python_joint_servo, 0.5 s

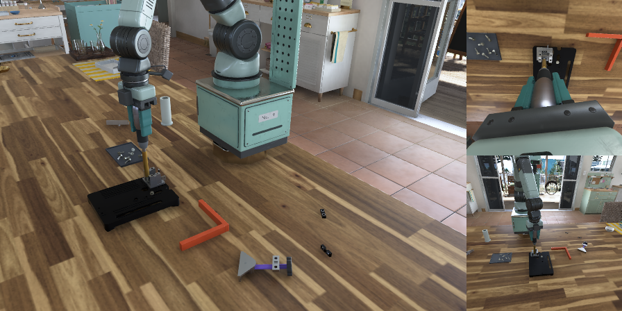R joints 5 27 20 126 -19 29 17, 368 48 198, 0 0 -100, -22 98 0, 34. Camera 706 935 613, -51 -71 -47, -81 58 1
arm.servo_j([0.082, 0.479, 0.345, 2.207, -0.329, 0.506, 0.301])
arm.gripper.move(0.034)

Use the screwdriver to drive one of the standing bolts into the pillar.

arm.servo_j([0.079, 0.483, 0.338, 2.214, -0.336, 0.492, 0.305])
arm.gripper.move(0.000)
